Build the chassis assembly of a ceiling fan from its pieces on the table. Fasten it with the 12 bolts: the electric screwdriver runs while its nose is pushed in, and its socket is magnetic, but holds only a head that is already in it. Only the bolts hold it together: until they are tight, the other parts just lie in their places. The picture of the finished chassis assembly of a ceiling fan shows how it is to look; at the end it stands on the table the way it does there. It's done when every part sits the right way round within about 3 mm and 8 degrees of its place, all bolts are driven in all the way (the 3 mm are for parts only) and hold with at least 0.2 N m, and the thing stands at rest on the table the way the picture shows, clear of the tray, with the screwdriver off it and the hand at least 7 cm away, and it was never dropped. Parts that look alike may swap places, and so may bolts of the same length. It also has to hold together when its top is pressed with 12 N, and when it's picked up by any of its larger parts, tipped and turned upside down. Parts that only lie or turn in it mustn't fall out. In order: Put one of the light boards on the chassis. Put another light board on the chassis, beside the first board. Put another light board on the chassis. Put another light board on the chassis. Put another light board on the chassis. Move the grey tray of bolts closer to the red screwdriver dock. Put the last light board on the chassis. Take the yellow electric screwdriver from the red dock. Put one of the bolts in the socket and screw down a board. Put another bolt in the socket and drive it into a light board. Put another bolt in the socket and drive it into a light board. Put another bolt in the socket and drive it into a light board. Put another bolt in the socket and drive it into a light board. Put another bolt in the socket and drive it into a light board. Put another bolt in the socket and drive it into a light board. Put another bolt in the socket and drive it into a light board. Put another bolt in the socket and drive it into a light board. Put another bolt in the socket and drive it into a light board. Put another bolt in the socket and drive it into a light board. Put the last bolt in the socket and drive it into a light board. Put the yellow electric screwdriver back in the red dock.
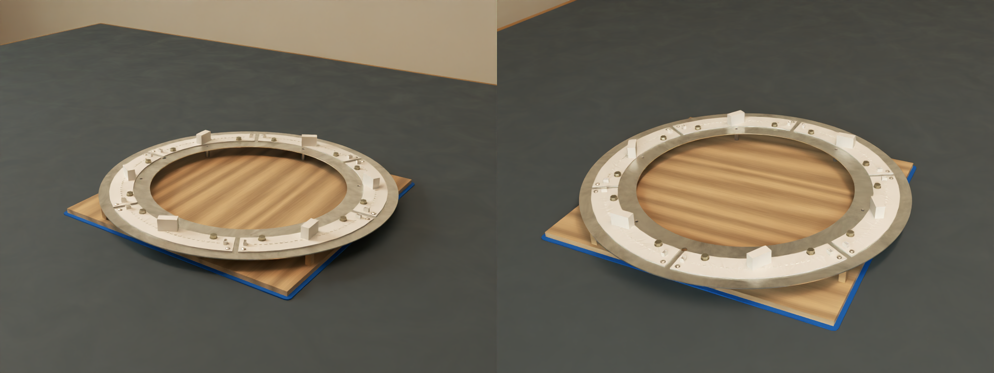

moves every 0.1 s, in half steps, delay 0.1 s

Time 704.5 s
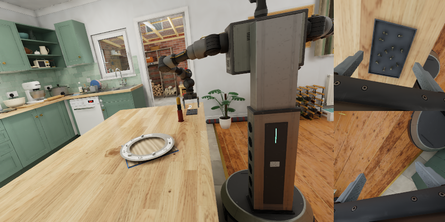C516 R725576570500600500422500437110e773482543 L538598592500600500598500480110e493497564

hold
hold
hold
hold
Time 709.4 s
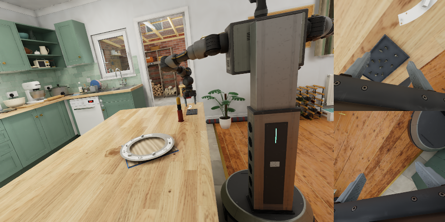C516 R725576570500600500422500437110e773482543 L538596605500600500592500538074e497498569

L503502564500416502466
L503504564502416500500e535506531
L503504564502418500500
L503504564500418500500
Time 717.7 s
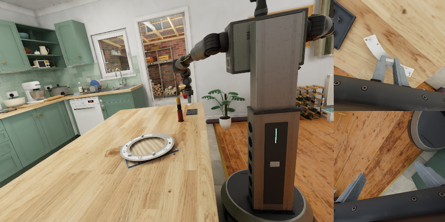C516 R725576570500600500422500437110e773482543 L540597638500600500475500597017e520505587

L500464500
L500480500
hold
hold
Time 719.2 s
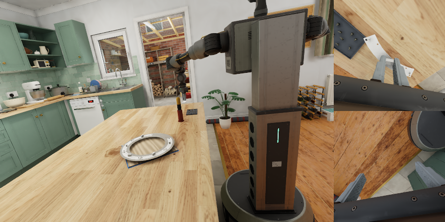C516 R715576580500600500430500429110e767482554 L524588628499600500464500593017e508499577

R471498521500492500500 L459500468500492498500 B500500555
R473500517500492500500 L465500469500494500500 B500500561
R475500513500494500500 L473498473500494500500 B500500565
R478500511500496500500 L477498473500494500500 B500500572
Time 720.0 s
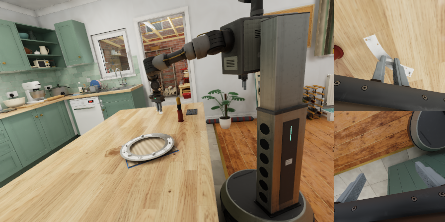C516 R657576609500600500472500404110e717482605 L466588559500600500424500565017e474498509

R494500500 L498498490e496492494 B500500580
R500500498 L500500498 B500500579
R506500500 L502500506 B500500576
R510500500500502500500 L503498512 B500500571
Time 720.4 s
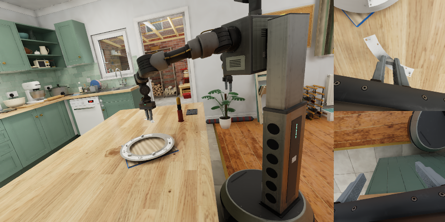C516 R620576611500600500500500400110e674483625 L451589510500600500409500541017e472497459

R514500501500504500500 L505498518500502500500 B500500567
R518500503500504500500 L503498524500504500500 B500500562
R520500503500504500500 L503498528500504502500 B500500556
R524500505500506500500 L503500532500506502500 B500500548
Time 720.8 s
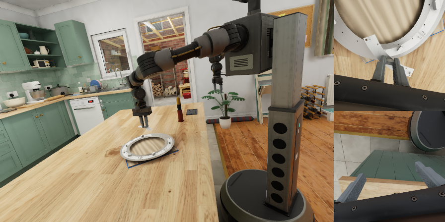C516 R601576608500600500515500401110e654483631 L448588483500600500404500527017e477497439

R528500507500506500500 L502500538500506500500 B500500540
R532500509500506500500e530494505 L500498544500506500500 B500500531
R534500509500508500500 L500498550500508500500 B500500522
R536500511500508500500 L500498552498508500500 B500500513
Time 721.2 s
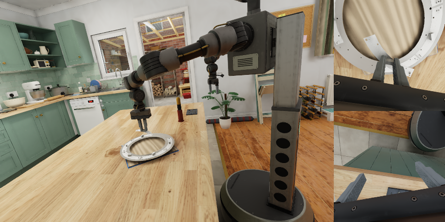C516 R593576606500600500521500402110e640482634 L448588471500600500402500521017e482498426

R536500511500508500500 L500498552498508500500
R534500509500508500500 L500498548500508500500
R528500507 L501500536500506500500
R516500503500502500500 L499500520
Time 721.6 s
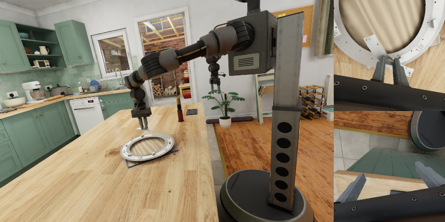C516 R599576608500600500517500401110e646482636 L449588480500600499403500525017e482499435

R506500500500502500500 L500500508
hold
hold
hold
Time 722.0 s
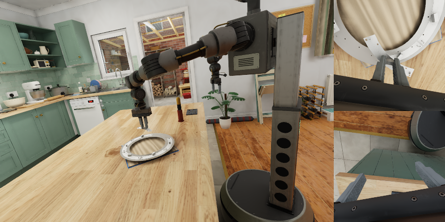C516 R599576608500600500516500401110e647482636 L448588481500600499403500526017e482499436

hold
hold
hold
hold
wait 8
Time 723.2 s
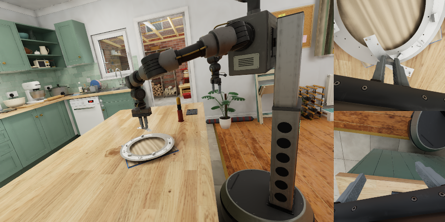C516 R599576608500600500516500401110e647482636 L448588481500600499403500526017e482499436

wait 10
L502500500
L512502500500498500500
L524506499500496500500e501494484
L548514496500494502500
L568518497500492502500
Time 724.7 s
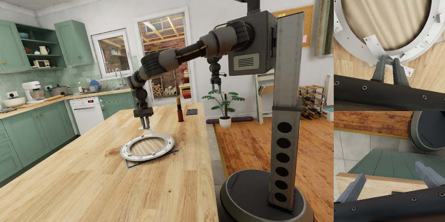C516 R599576608500600500516500401110e647482636 L454590481499600499403500523017e482499433

L580524495500490500500
L578528495502490500500
L560532496502492500500
L540536500500496500500
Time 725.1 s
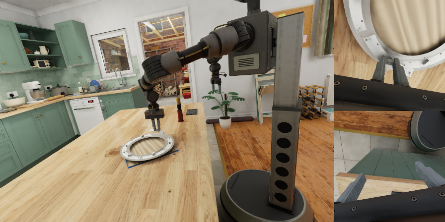C516 R599576608500600500516500401110e647482636 L470596480498600500401498516017e484504426

L520532501
L508522502
L502510500e500498506
L500504500
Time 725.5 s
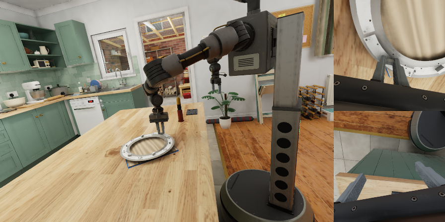C516 R599576608500600500516500401110e647482636 L473601480499600499401499516017e485506427

hold
hold
hold
hold
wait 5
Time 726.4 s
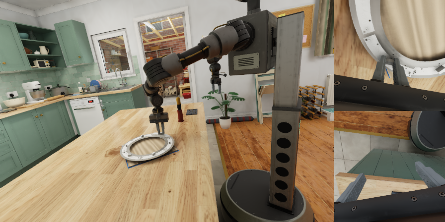C516 R599576608500600500516500401110e647482636 L472601480498600500401498516017e484506428

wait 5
L500502498
L500506498502500500500
L502508498
L502506500
L500504500
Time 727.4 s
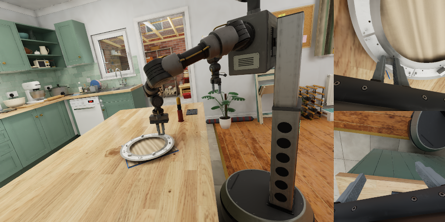C516 R599576608500600500516500401110e647482636 L473602480498600500401498516017e485506427

L500506500
hold
L502504500
hold
hold
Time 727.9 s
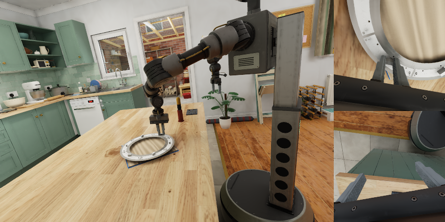C516 R599576608500600500516500401110e647482636 L473603480498600500401498516017e485506427

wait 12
L502504500502498500519
L500504500
L500502500
L500500502500500500500
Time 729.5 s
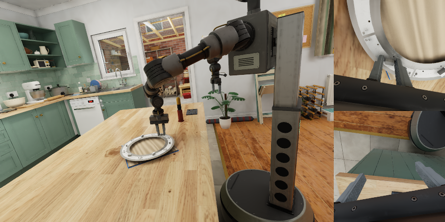C516 R599576608500600500516500401110e647482636 L473603480498600501401498515032e485507427

L500496502
L500482500
L500466498
L500458498
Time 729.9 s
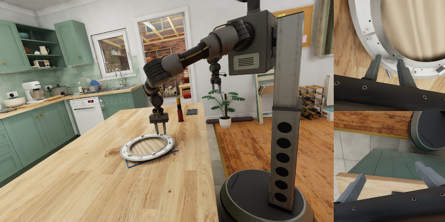C516 R599576608500600500516500401110e647482636 L472600480498600501401498515036e485506426

L500460500
L500474500
L500492500
hold
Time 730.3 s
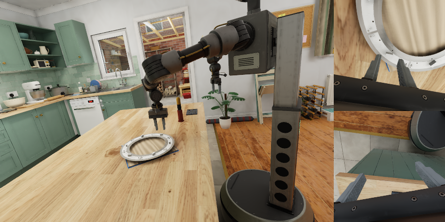C516 R599576608500600500516500401110e647482636 L473594480498600501401498515036e484502425

hold
hold
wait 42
L502496506500504500524
L505486516500514500500
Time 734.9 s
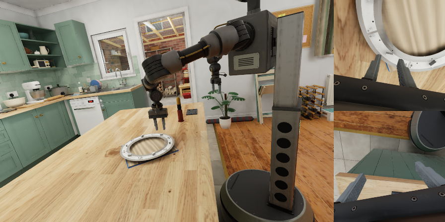C516 R599576608500600500516500401110e647482636 L472594480498600501401498516036e484502425

L513472533500530500500e489472530
L520458551498550500500e484454549
L527448565498562500500e483444563
L533442571498570500500e487436572
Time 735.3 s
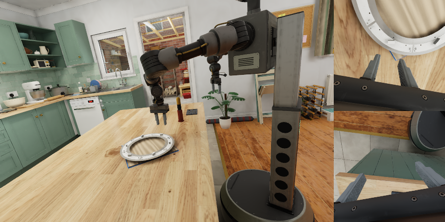C516 R599576608500600500516500401110e647482636 L476587489499600500410498543047e482497431

L533436573498574500500e491426578
L529434571498574500500
L529434571498574498500e503434572
L531436571500572498500e509428574
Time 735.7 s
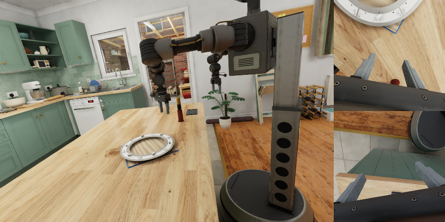C516 R599576608500600500516500401110e647482636 L483573505499600500446499584060e480483447

L533436573500572500500
L535438578500572500500e521440575
L533442577498572500500e529434579
L529444577498570500500
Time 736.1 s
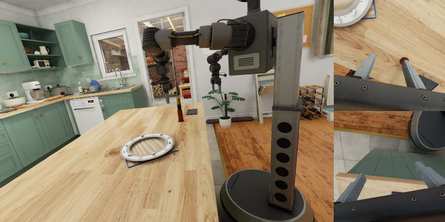C516 R599576607500600500516500401110e647482636 L490560521499600500499500600060e483468463

L531456579500562498500
L537472582500554498500
L537486582500546500500e541484580
L533500575500540500500
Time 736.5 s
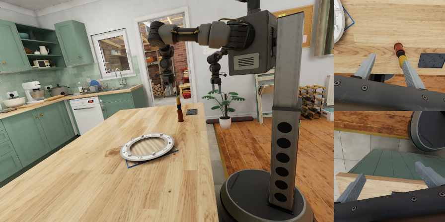C516 R599576608500600500516500401110e647482636 L497551538500600499542500591060e490459480

L525508561502536500500
L514512537502528500500
L503510516500518500500
hold
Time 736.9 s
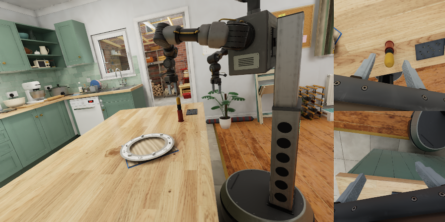C516 R600576608500600500516500401110e647482636 L501553550500600499563501578060e497459493

L500502500
hold
hold
hold
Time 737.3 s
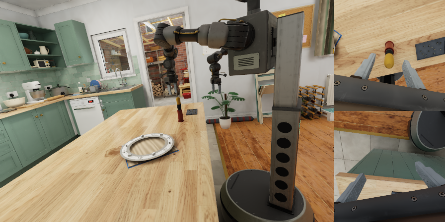C516 R599576608500600500516500401110e647482636 L501553550500600499564501577060e498460494

hold
hold
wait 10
L504504496
L512512493
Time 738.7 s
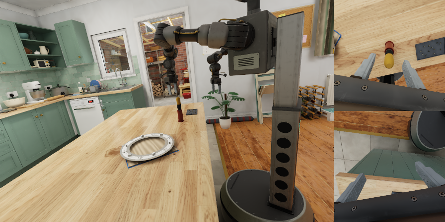C516 R599576608500600500516500401110e647482636 L501553550500600499564501577060e498460494

L523522487
L531532481
L529544483
L519552487
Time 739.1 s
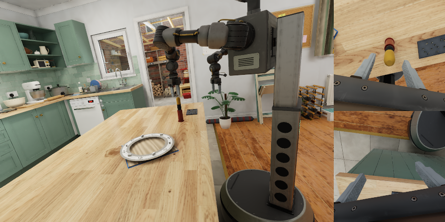C516 R599576608500600500516500401110e647482636 L507559547500600500564500577060e496462493

L508558494
L502562502
L500562502
L500556500e504534508
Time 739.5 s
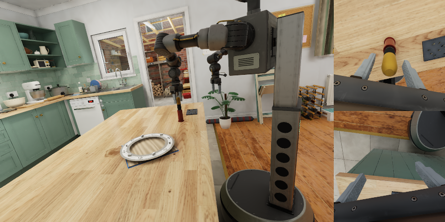C516 R599576608500600500516500401110e647482636 L508572546500600499564501577060e496471494

L500544498
L500526496
L500512498
hold
